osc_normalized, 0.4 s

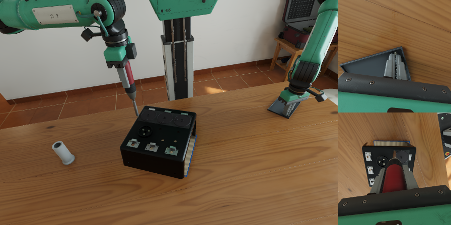R 435 -266 312, 0 1 -100, -97 26 0, 36. L 428 392 15, 0 0 -100, 14 -99 0, 2. Camera 963 -194 624, -74 7 -67, 16 98 -8

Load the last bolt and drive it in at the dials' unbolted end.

[0.001, 0.000, -0.020, 0.000, 0.000, 0.000, 0.99, 0.000, 0.000, 0.000, 0.000, 0.000, 0.000, 1.00]
